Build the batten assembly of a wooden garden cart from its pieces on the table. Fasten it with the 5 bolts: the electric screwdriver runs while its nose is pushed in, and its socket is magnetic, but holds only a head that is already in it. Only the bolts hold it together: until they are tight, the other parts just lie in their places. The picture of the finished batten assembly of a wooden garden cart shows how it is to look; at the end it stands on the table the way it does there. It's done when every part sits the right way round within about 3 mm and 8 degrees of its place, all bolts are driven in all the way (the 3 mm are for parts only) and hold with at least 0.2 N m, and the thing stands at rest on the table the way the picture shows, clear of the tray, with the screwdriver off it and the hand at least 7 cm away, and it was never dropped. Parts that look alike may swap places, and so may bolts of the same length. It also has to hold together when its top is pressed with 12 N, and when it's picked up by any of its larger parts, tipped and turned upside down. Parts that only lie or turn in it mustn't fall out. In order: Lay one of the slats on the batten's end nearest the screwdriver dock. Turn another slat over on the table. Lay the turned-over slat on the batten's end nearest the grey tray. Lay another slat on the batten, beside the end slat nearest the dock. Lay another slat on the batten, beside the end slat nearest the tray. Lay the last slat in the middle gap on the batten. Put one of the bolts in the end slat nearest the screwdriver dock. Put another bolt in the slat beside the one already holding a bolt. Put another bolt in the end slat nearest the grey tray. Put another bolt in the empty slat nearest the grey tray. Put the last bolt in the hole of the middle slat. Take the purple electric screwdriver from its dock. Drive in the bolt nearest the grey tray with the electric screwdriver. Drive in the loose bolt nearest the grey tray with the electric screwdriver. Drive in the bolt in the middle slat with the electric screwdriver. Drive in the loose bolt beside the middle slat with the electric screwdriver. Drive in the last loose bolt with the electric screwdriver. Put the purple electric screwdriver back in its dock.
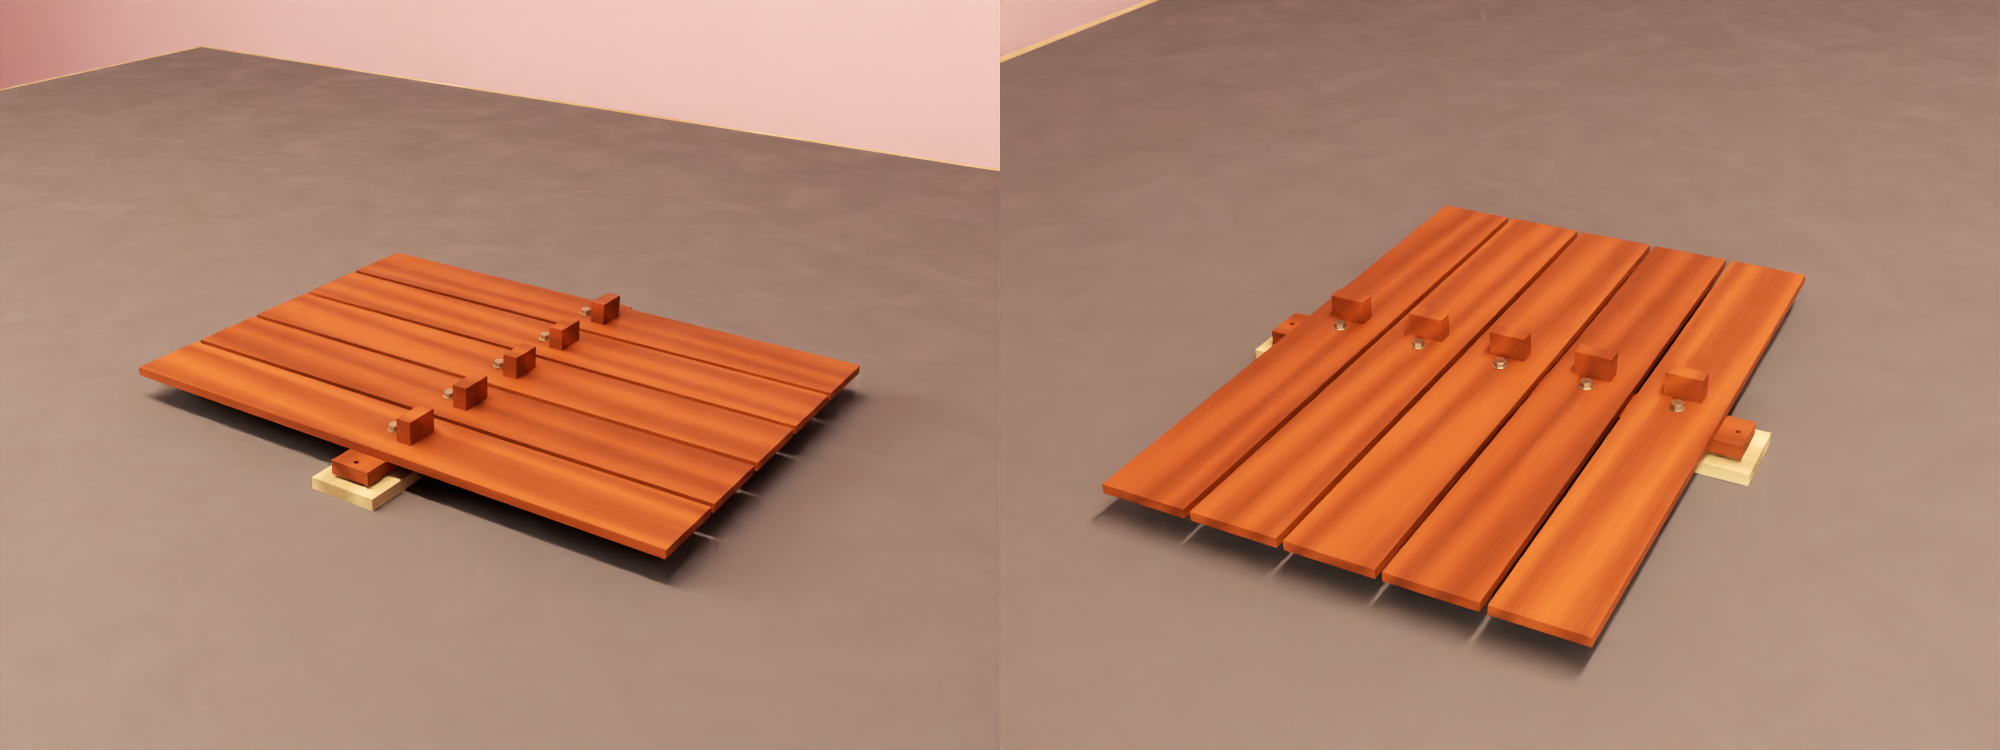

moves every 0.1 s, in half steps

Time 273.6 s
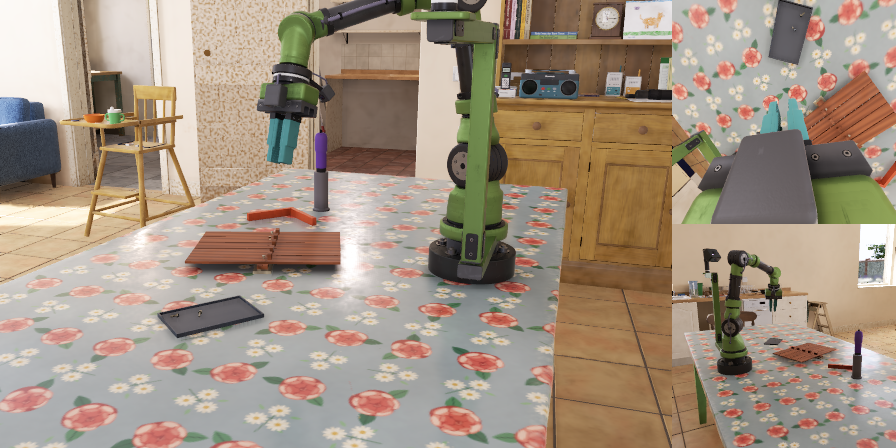C515 R477546522486595474416503555014e556475558

R451560423477456512500
R450572432479466506500
R450576440482472505500
R449576442484474503500
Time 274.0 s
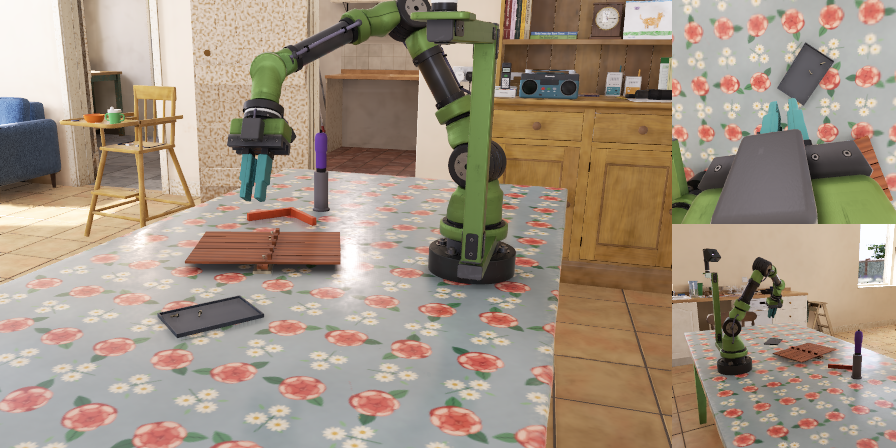C515 R466561505492588453403503523014e532486571

R449576442487474502500
R451576442487474502500
R452578441484474503500
R454578441486476504500
